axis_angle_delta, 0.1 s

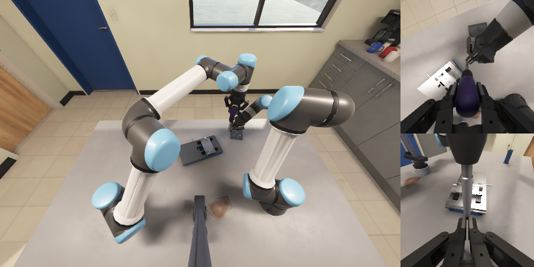R 502 -227 884, -44 75 -50, 87 50 0, 3. L 491 -207 1071, -1 0 -100, -34 -94 0, 34. Camera -86 -1 1616, 60 -1 -80, -1 -100 0

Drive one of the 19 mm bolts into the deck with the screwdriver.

right position: 0.0 0.0 0.1; gripper: 0.0
left position: 0.0 0.1 0.1; rotation: 0.00 0.00 1.00 16.7; gripper: 2.5
